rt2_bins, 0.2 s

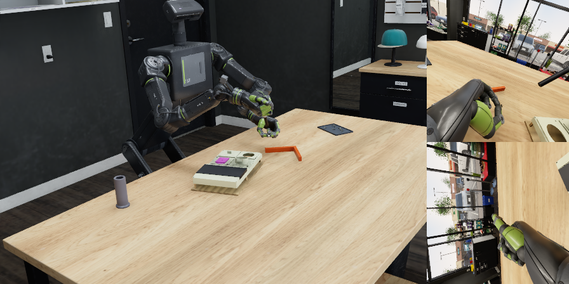R 743 -251 292, 79 56 26, 57 -51 -64, 0, tips 66 95 80, 22 34 71, 5 29 65, -11 29 65, -28 40 72. L 601 -101 68, 46 -68 -57, -85 -52 -7, 0, tips 18 -39 106, 19 -52 108, 7 -44 68, -10 -42 60, -22 -40 54. Base. Camera 1712 -1724 731, -62 71 -32, 76 64 -6

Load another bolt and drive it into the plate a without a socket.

0 125 137 116 125 134 121 255 128 128 128 128 128 128 128 128 128 128 128 128 128 128 128 130 130 127 128 113 138 255 128 128 128 128 128 128 128 128 128 128 128 128 128 128 128 128 128 128
